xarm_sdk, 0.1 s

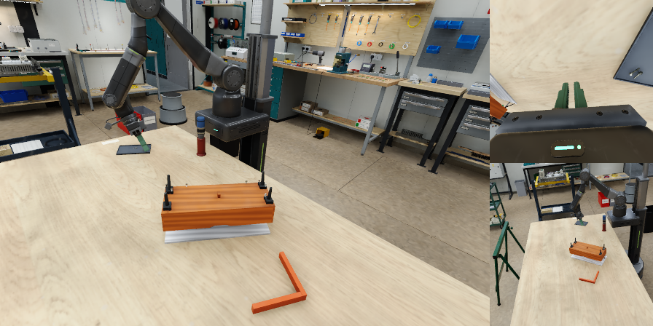R 461 -66 66, -22 40 -89, -36 -88 -31, 10. Base. Camera 852 920 552, -63 -61 -48, -72 69 7
arm.set_servo_cartesian([461.5, -65.6, 66.2, -160.7, 20.0, -15.4])
arm.set_gripper_position(77)
base.move(0.0, 0.0, 0.0)

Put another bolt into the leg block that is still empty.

arm.set_servo_cartesian([455.6, -115.5, 55.8, -167.2, 25.4, -29.1])
